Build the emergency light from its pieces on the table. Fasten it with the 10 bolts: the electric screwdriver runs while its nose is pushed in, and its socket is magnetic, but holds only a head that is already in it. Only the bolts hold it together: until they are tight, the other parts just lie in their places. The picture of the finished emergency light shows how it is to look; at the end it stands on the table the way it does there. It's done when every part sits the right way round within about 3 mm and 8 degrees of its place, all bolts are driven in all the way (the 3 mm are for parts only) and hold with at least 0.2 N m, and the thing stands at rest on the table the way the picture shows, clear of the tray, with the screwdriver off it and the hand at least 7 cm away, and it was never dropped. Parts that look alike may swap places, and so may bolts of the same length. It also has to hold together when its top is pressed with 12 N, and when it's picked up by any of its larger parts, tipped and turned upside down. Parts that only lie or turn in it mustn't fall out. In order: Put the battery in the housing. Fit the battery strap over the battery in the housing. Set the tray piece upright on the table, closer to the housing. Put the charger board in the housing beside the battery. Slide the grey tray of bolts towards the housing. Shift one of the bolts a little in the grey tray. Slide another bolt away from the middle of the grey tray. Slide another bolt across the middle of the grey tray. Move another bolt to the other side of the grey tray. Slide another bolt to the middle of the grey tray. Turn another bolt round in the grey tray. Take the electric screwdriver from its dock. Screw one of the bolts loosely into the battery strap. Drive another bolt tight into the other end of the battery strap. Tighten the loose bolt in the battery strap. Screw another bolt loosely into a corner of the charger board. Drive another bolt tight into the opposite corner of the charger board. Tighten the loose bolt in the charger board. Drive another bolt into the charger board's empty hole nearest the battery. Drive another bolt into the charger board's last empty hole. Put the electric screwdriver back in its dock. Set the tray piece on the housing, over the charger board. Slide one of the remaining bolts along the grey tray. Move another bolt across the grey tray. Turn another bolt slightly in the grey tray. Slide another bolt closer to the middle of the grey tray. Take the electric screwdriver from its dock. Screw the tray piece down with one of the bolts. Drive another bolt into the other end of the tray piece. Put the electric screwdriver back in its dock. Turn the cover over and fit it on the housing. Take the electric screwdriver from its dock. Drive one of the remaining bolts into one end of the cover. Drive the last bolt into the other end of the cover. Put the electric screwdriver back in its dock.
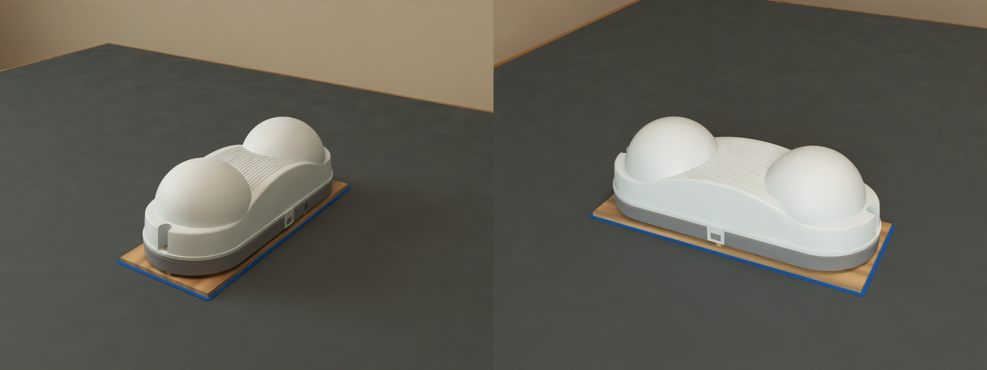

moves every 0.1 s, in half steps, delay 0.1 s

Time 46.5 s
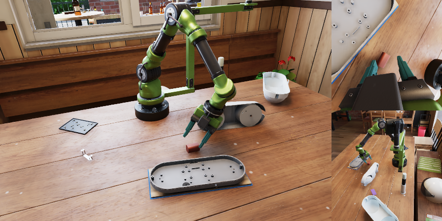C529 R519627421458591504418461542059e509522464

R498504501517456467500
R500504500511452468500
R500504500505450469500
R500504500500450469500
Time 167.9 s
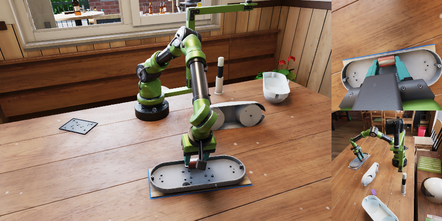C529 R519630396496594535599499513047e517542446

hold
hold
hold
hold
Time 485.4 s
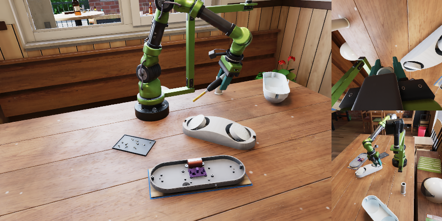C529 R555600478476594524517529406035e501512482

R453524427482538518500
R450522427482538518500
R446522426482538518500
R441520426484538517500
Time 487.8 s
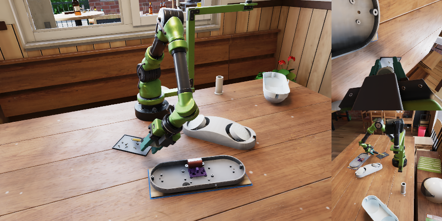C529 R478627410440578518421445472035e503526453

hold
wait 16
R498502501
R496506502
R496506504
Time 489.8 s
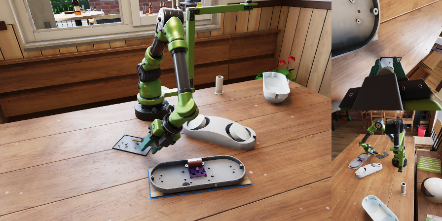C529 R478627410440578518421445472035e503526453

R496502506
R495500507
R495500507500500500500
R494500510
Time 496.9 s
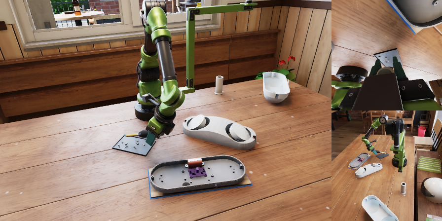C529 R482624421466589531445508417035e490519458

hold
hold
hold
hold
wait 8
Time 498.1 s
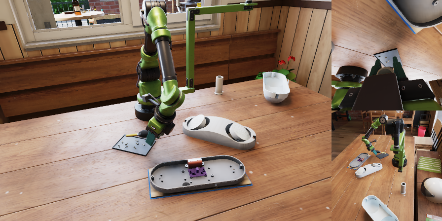C529 R482624421466589531445508417035e490519458

hold
hold
hold
hold
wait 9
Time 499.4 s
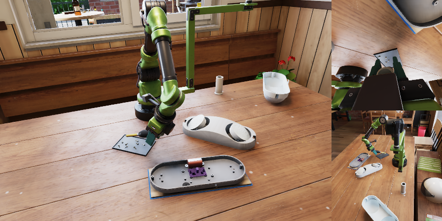C529 R482624421466589531445508417035e490519458

R504480496499500498500
R511454490500500496500
R524436477500500482500
R539428461497500468500
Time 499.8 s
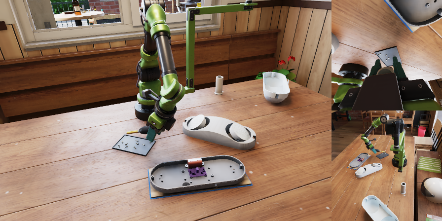C529 R484617419469590531446510417035e489518460

R544428454494500461500
R546434453490500458500
R544442454486500458500
R542448455484500459500
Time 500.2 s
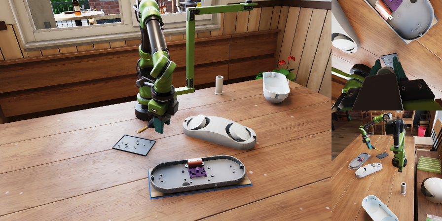C529 R494602409498597525450521416035e484515464

R539450458480500461500
R538452463476502461500
R538456468472502462500
R535460471470504466500
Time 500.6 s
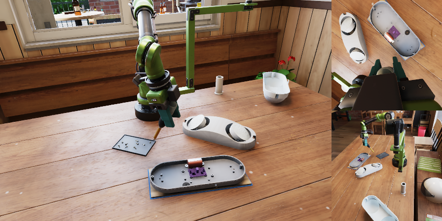C529 R503592400529595509457521412035e480513468

R535466476469506469500
R537474480466506472500
R538490481469508478500
R535508485472508480500
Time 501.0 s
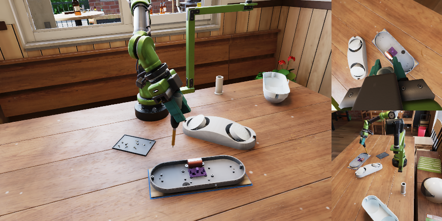C529 R511585395550585484457508410035e478510476

R526528489480506487500
R515544495491504496500
R506546499
R500540500500500500500
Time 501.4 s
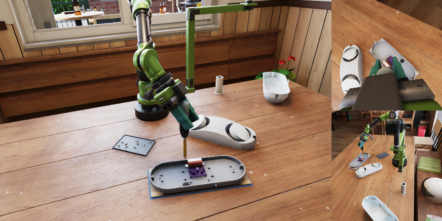C529 R516592392556578472453501411035e478510477

R500524500
R501508502
hold
hold
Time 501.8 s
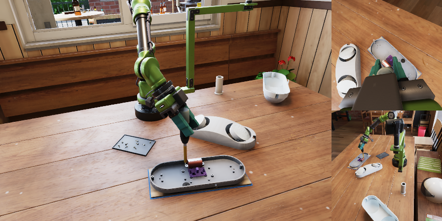C529 R516597392556578472454501411035e478511474

hold
hold
hold
hold
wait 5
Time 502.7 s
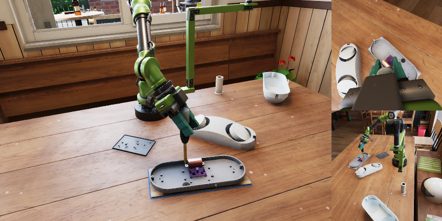C529 R516597392556578472454501411035e478510474

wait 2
R500500500
R503502496
hold
R502500499
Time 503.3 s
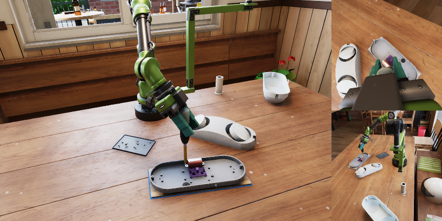C529 R517597392556578472454501411035e478511474

hold
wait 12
R500500500
R501502502
R501504502
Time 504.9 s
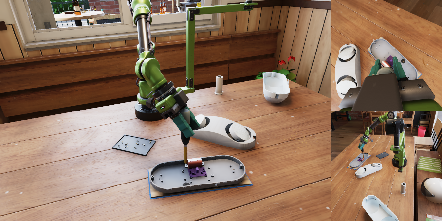C529 R517597392556578472454501411035e478511474

R500504500
hold
hold
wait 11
R498502501
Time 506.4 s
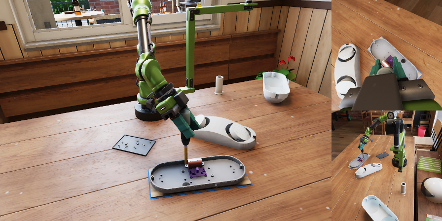C529 R517598392556578472454501411035e478511473

R498504501
R500504500
R500504500
hold
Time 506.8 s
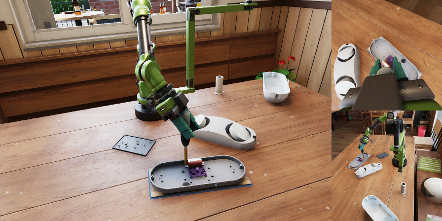C529 R517599392556578472454501411035e478511473

hold
R500500500
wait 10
R500500500
R500504500
R498506501
R498510501
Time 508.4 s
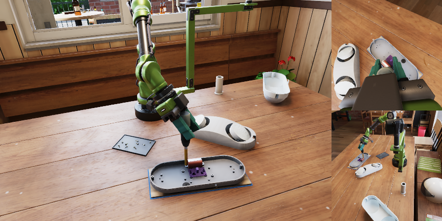C529 R517600392556578472454501411035e478511472

R498510501
R500510500
hold
R498508501
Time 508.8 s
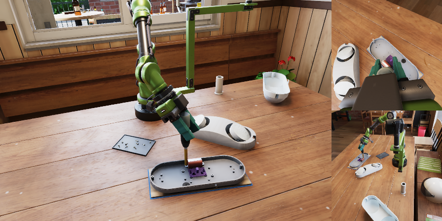C529 R517600392556578472454502411035e478511472

R498508501
hold
hold
hold
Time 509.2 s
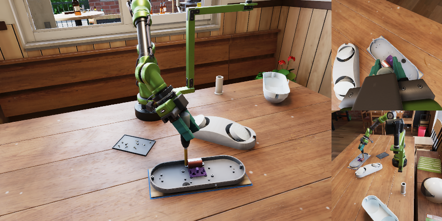C529 R517600392556578472454502411035e478511472

hold
hold
hold
R500502500
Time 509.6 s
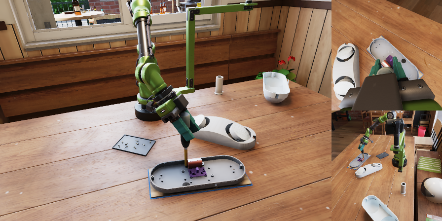C529 R517600392556578472454502411035e478511472

R500500500
R498500501
R498500501
hold
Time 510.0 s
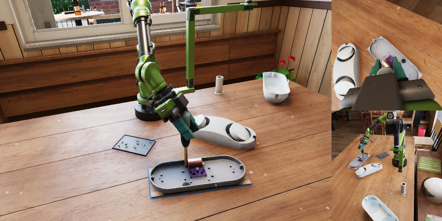C529 R517600392556578472454501411035e478511472

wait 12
R500500500499496503500
R502498504499492503500
R499496503
R498490501500496500500
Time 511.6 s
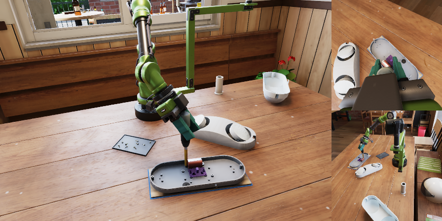C529 R517600392556578473456501410035e478511472

R500488500
hold
hold
hold
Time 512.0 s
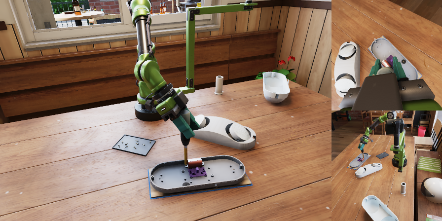C529 R517599392557578474458501409035e477511472

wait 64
R498498501
R498478501
R498456501501500502500
R496450504507504510500
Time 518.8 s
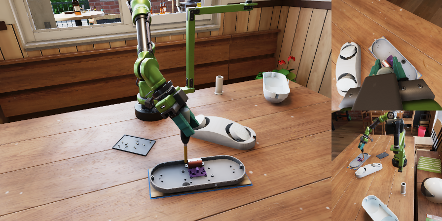C529 R517595393557578474458501409035e477511473

R490460512515508522500
R486484516521510530500
R484508517524512535500
R481524516523512538500
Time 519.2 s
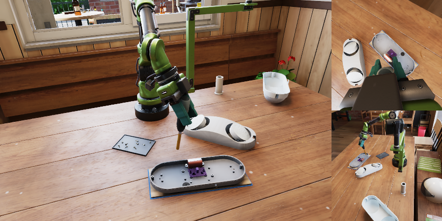C529 R515589395544588480453504412035e479510478

R479532517521514539500
R478538518521514539500
R476544519521514539500
R473548522520516539500
